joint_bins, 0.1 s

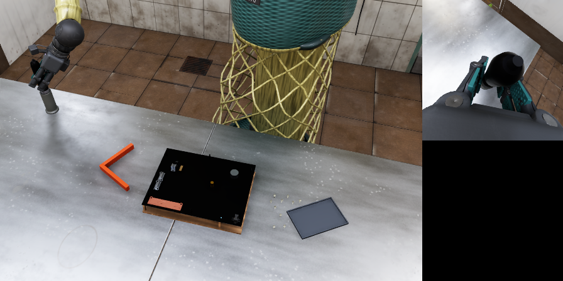R joints 116 56 35 111 47 65 -64, 755 -487 894, 45 -46 -76, -71 -71 0, 29. Torso joints 694. Base. Camera 1246 664 1762, -54 -43 -73, -62 78 0

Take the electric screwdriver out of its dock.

131 129 128 129 130 129 126 0 128 128 128 128
